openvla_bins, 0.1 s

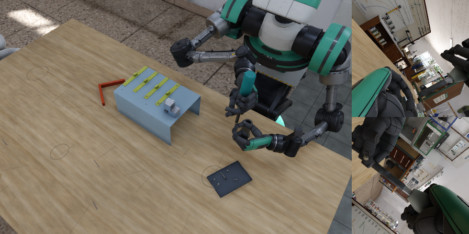R 164 -14 876, -73 59 -34, 68 65 -34, 0, tips 16 50 120, 24 45 124, 5 37 119, -10 39 73, -22 38 70. L 206 27 1003, -71 -66 25, 69 -57 45, 0, tips 17 -39 106, 19 -52 108, 6 -43 67, -10 -41 60, -22 -41 54. Base. Camera 1013, -1 -62 -78

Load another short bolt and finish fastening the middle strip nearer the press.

128 128 128 128 128 128 0 128 128 128 128 128 128 128 128 128 128 128 128 128 128 128 128 128 128 128 128 128 0 128 128 128 128 128 128 128 128 128 128 128 128 128 128 128 128 128 128
